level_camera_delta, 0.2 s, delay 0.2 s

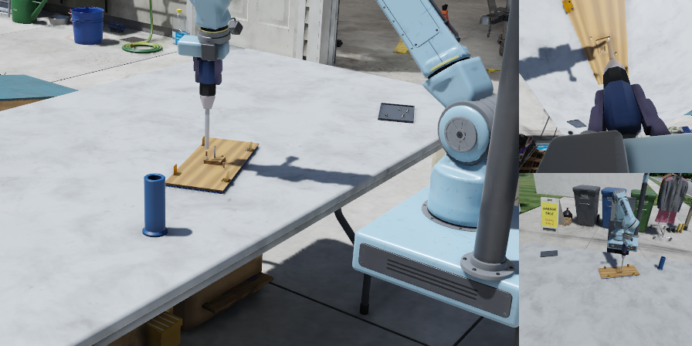R -77 472 1732, 4 99 17, -97 0 26, 33. Base. Camera 680, 1 37 93, 100 -4 0

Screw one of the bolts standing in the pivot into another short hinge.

R500512500500500500467 B500500500
